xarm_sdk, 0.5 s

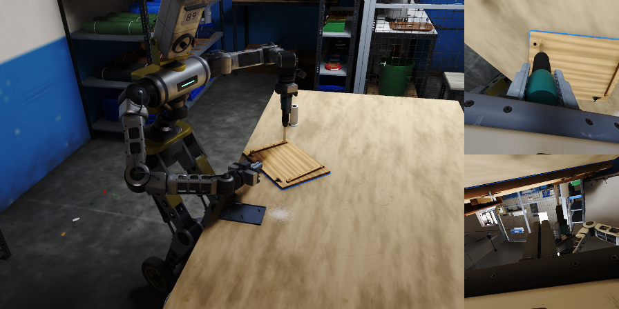R 442 -11 75, 0 99 -15, -100 0 -1, 2. L 387 288 181, 0 0 -100, 83 -56 0, 36. Base. Camera 1139 -1091 888, -52 69 -51, 81 59 -4
right.set_servo_cartesian([441.8, -10.6, 75.5, -176.4, 81.4, -86.6])
right.set_gripper_position(13)
left.set_servo_cartesian([386.9, 288.1, 181.1, -179.9, -0.3, 55.7])
left.set_gripper_position(276)
base.move(0.0, 0.0, 0.0)

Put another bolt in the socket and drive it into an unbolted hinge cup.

right.set_servo_cartesian([441.7, -9.1, 73.7, -178.8, 82.1, -88.8])
right.set_gripper_position(0)
left.set_servo_cartesian([386.9, 288.1, 177.1, -180.0, -0.3, 55.6])
left.set_gripper_position(199)
base.move(0.0, -0.1, 0.0)
